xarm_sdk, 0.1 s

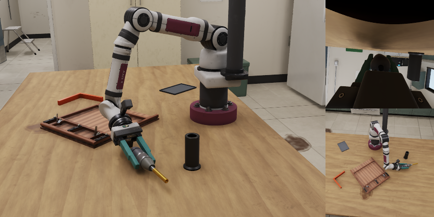R 289 364 787, -32 88 -35, -94 -35 0, 36. Camera 360 1285 1254, -13 -94 -33, -99 14 -2
arm.set_servo_cartesian([289.2, 364.4, 787.4, -179.9, 69.4, -69.6])
arm.set_gripper_position(381)

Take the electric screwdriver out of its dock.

arm.set_servo_cartesian([289.3, 363.4, 782.4, -179.8, 69.5, -69.5])
arm.set_gripper_position(5)
